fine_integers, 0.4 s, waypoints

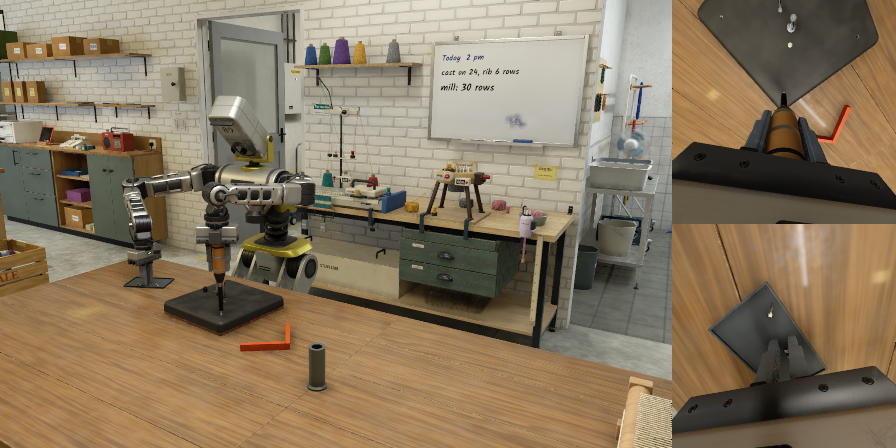R 439 -172 17, 0 0 -100, 100 6 0, 13. L 560 311 190, 0 0 -100, -55 83 0, 35. Base. Camera 1606 1366 666, -82 -52 -24, -54 84 0
43861,-17168,1690,21488,22893,50,1327,55989,31085,18958,-9093,30052,4,3529,0,0,0

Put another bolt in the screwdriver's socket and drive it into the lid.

43897,-17203,1694,21593,22799,52,27,56005,31090,18645,-9086,30045,9,2534,3,-1,-1
